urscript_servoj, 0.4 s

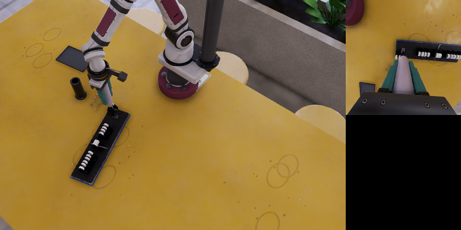R joints 18 14 124 -13 49 42, 296 -99 903, -1 0 -100, 96 29 -1, 29. Camera 673 495 1875, -41 -32 -85, -62 79 0
servoj([0.3179, 0.2447, 2.1607, -0.2305, 0.8535, 0.7387])
rq_move(161)

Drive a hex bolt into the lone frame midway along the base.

servoj([0.3196, 0.2422, 2.1594, -0.2288, 0.8578, 0.7346])
rq_move(255)
